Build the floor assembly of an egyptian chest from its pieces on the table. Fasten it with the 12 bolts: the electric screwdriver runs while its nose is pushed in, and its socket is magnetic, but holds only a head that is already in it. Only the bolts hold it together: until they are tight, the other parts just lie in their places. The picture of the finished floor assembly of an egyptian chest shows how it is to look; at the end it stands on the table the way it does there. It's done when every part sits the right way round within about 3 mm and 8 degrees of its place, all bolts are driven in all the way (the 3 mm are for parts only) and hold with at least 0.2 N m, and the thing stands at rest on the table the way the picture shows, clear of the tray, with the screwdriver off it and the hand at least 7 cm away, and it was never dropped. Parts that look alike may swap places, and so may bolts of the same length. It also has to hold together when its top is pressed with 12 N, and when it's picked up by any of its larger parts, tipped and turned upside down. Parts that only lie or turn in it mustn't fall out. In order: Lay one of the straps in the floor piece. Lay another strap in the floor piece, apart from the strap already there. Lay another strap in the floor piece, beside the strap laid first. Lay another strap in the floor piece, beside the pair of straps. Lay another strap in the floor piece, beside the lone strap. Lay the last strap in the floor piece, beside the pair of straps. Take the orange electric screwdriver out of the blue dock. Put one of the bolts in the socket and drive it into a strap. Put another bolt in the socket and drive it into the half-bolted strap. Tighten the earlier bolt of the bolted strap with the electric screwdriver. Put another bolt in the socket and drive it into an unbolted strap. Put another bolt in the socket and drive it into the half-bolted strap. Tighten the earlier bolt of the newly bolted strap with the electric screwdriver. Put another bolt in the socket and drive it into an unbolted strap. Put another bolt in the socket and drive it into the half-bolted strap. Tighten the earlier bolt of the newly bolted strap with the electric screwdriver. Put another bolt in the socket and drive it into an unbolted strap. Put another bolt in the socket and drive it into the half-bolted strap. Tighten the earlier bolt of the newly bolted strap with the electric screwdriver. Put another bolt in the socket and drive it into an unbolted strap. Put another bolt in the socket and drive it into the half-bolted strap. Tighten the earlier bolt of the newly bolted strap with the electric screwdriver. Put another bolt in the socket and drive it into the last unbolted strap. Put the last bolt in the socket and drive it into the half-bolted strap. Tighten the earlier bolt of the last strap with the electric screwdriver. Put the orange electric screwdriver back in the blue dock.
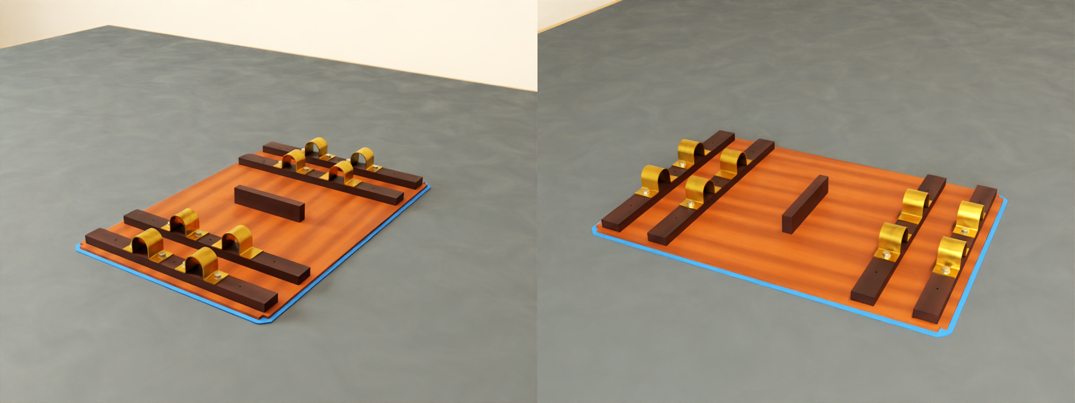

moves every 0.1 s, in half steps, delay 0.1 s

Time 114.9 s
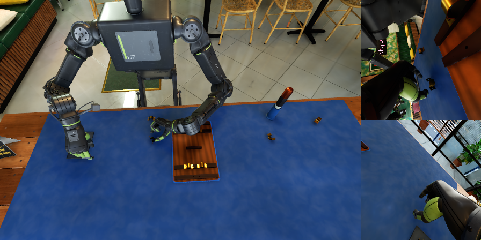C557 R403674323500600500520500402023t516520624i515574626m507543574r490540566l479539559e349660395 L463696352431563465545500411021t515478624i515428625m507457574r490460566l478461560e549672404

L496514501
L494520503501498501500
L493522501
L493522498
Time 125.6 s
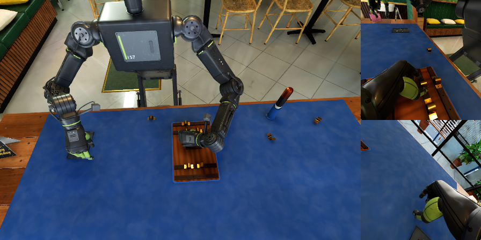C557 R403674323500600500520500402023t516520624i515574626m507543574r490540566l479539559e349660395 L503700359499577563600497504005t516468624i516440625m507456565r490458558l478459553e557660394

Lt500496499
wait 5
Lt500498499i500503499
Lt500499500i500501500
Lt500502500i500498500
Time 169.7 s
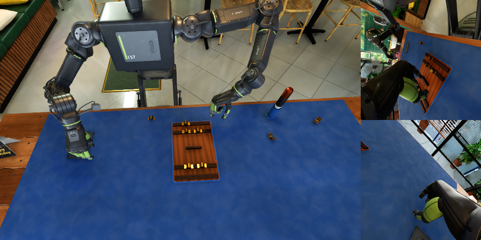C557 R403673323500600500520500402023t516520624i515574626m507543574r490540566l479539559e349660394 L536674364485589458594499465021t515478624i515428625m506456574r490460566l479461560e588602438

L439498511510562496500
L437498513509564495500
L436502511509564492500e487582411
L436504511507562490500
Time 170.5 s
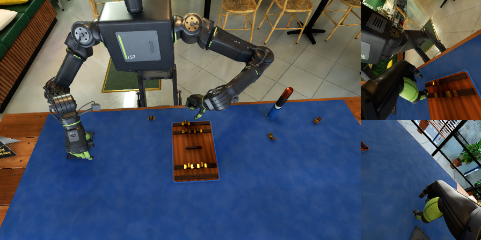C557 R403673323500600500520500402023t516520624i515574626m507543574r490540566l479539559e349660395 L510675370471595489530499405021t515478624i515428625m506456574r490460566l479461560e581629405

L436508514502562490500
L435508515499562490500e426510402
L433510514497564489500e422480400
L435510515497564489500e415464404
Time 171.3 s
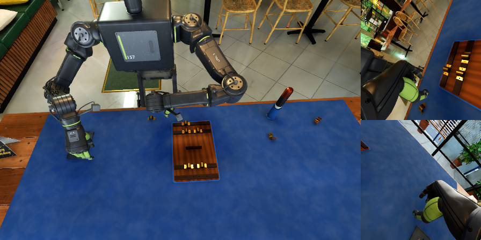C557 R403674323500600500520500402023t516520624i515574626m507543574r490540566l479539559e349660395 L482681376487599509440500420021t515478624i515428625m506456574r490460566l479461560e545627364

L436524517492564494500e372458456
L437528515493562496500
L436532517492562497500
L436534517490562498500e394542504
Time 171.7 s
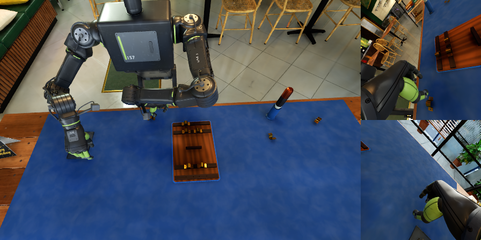C557 R403673323500600500520500402023t516520624i515574626m507543574r490540566l479539559e349660394 L468687379496600508410500457021t515478624i515428625m506456574r490460566l479461560e518620354

L443530516490556498500e416562516
L453526514492548497500e434562521
L469518511493532498500e456542517
L481510509494520500500
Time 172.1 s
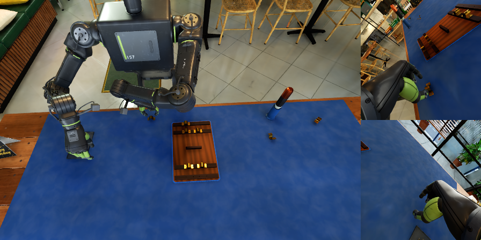C557 R403674323500600500520500402023t516520624i515574626m507543574r490540566l479539559e349660395 L456693382500600502400501495021t515478624i515428625m506456574r490460566l479461560e499630356

L491504505497510500500e487512507
hold
hold
hold
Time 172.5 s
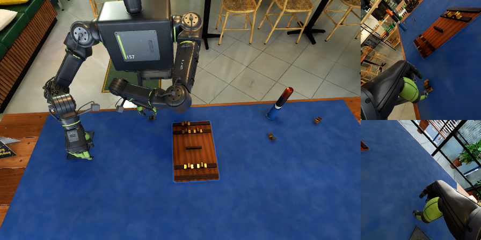C557 R403674323500600500520500402023t516520624i515574626m507543574r490540566l479539559e349660395 L454694382501600501400501502021t515478624i515428625m506456574r490460566l479461560e495634358

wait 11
L503502503
L504508504
L506516506e507518504
L507524504500500503500
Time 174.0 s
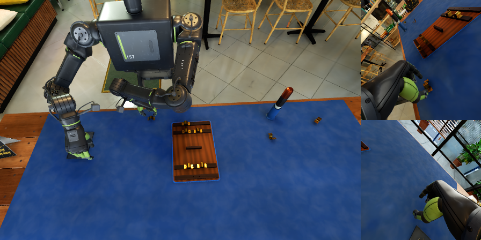C557 R403674323500600500520500402023t516520624i515574626m507543574r490540566l479539559e349660395 L455695382501600501400501501021t515478624i515428625m506456574r490460566l479461560e495634358

L506526503e510526507
L504522502
L503516503500498500500
L501510501
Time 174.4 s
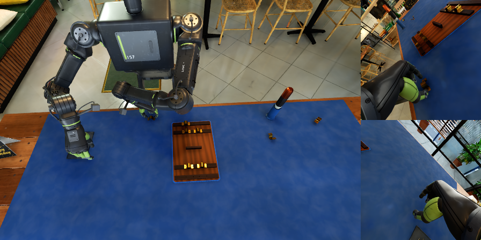C557 R403674323500600500520500402023t516520624i515574626m507543574r490540566l479539559e349660395 L456701383500600501400500501021t515478624i515428625m506456574r490460566l479461560e497639360

hold
L500500503
hold
hold
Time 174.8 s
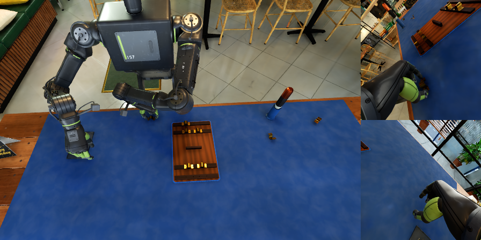C557 R403674323500600500520500402023t516520624i515574626m507543574r490540566l479539559e349660395 L455702383500600501400500500021t515478624i515428625m506456574r490460566l479461560e497640360

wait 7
Lt500497500i500503500
Lt500490500i500505500
Lt500495500i500505500
Lt500496500i500505500
Lt500497500i500505500
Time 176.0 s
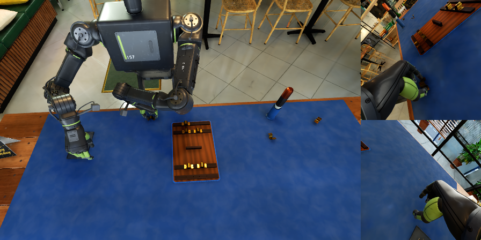C557 R403674323500600500520500402023t516520624i515574626m507543574r490540566l479539559e349660395 L455702383500600501400500500012t515472624i515433625m506456574r490460566l479461560e497640360

Li500504500
Lt500499500
Lt501495499i501507498m500500498r500500498l500499498
Lm500500497r500500497l500500497
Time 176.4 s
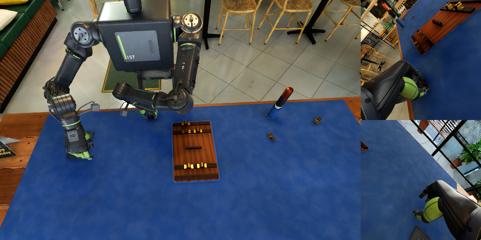C557 R403674323500600500520500402023t516520624i515574626m507543574r490540566l479539559e349660395 L455702383500600501400500500008t515470624i515437626m506456574r490460566l479461560e497640360

Lt501494498m500500497
Lm500500497r500500497l501500497
Lt500494499m500500497r500500497
Lm500500497l501499498
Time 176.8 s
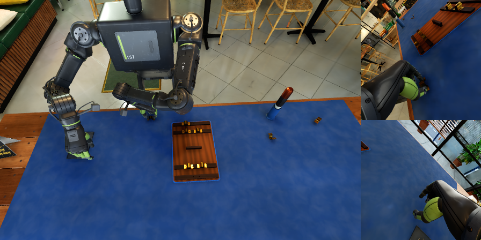C557 R403674323500600500520500402023t516520624i515574626m507543574r490540566l479539559e349660395 L455702383500600501400500500007t515469624i516439625m507456570r490460562l479461556e497640360

Lm500500497r500499498l500499498
Lm500500497r500499498
hold
Lr500499498l500499499
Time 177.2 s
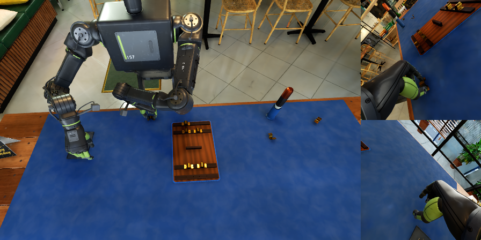C557 R403674323500600500520500402023t516520624i515574626m507543574r490540566l479539559e349660395 L455702383500600501400500500007t515469624i516439625m507456566r490459559l479460554e497640360

hold
Lr500499499
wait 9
L501494501
L503488503
L510478502
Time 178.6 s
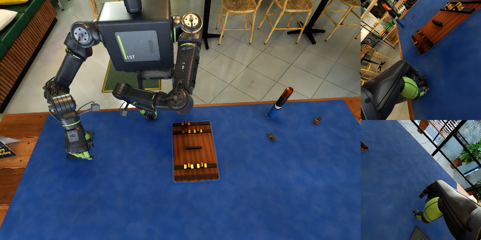C557 R403674323500600500520500402023t516520624i515574626m507543574r490540566l479539559e349660395 L455702383500600501400500500007t515469624i516439625m507456566r490458558l479459553e497640360

L518468499
L536460494e530470485
L554458490e546452479
L571460488500498500500e556426475
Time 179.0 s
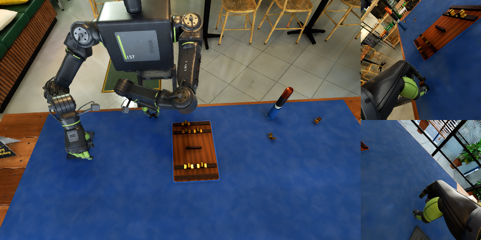C557 R403674323500600500520500402023t516520624i515574626m507543574r490540566l479539559e349660395 L461695382499600501400499501007t515469624i516439625m507456566r490458558l479459553e501636358

L585466488t501494498e563404476
L592472487500498500500e571404485
L595480487500496500500
L598488487e588442508
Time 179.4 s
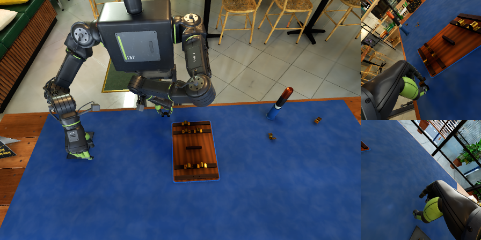C557 R403674323500600500520500402023t516520624i515574626m507543574r490540566l479539559e349660394 L479688379499600500400499499006t515469624i516438625m507456566r490458558l479459553e514618353

L601496484e587442516
L599502486500498500500
L595510487
L589520490499498499500
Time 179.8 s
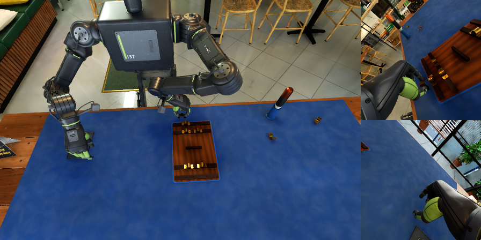C557 R403674323500600500520500402023t516520624i515574626m507543574r490540566l479539559e349660395 L503689375498600501400498497006t515469624i516438625m507456566r490458558l479459553e540607359

L577526491499498499500e575510539
Re502502496 L560530493
L541528497
L521520496
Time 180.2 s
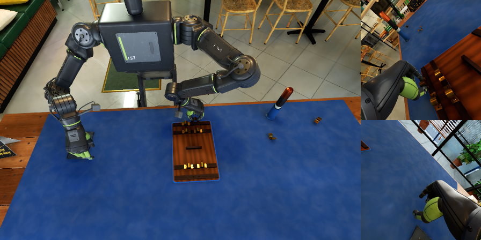C557 R403673323500600500520500402023t516520624i515574626m507543574r490540566l479539559e349661394 L515694373499600500400499496006t515469624i516438625m507456566r490458558l479459553e552608365

L508516500500498500500
L501504501
L501502501
hold
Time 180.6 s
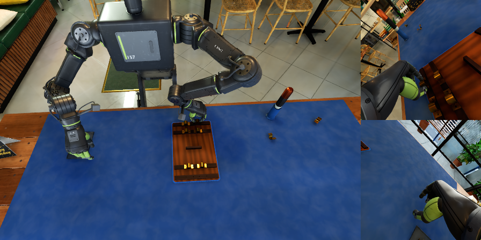C557 R403674323500600500520500402023t516520624i515574626m507543574r490540566l479539559e349660395 L517697373499600500400499496006t515469624i516438625m507456566r490458558l479459553e554610366

hold
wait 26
L499500501501500499500
L499502501
L499506501
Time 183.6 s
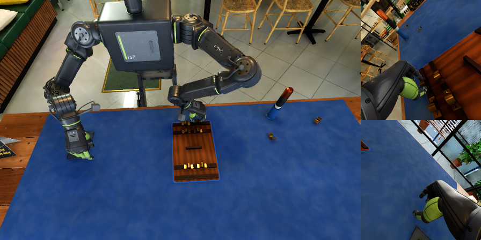C557 R403673323500600500520500402023t516520624i515574626m507543574r490540566l479539559e349660395 L517698373499600501400499495006t515469624i516438625m507456566r490458558l479459553e553610366

L499506501
L499504501501500499500
L499502501
L501502501
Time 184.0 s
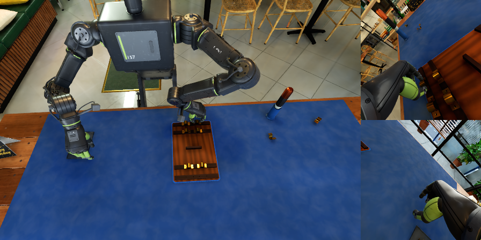C557 R403674323500600500520500402023t516520624i515574626m507543574r490540566l479539559e349660395 L517699373500600502400500495006t515469624i516438625m507456566r490458558l479459553e552611365

hold
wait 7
Lt500497499i500503499
Lt500499500i500501500
Lt500502500i500498500
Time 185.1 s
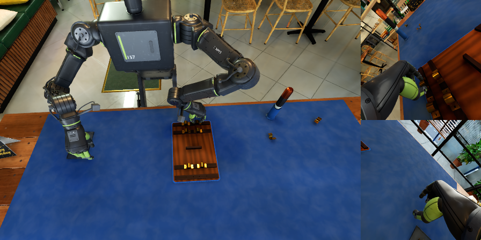C557 R403674323500600500520500402023t516520624i515574626m507543574r490540566l479539559e349660395 L517699373500600502400500495007t515469624i515438625m507456566r490458558l479459553e552611365

Lt500504500i500496500
Lt500510500i500490500m500500502r500501502l500501501
Lm500501503r500500503
Lm500502504r500500504l500501502
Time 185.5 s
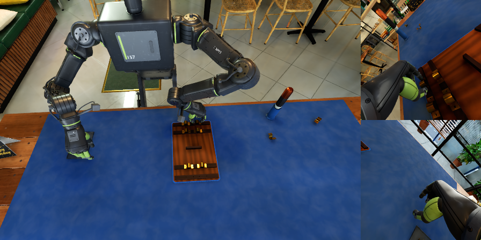C557 R403674323500600500520500402023t516520624i515574626m507543574r490540566l479539559e349660395 L517699373500600502400500495017t515476624i515431625m507456567r490459559l478459554e552611365

Lm500500505r500500504
Lm500499505r500500503l500500502
hold
Lr500500502l500500502
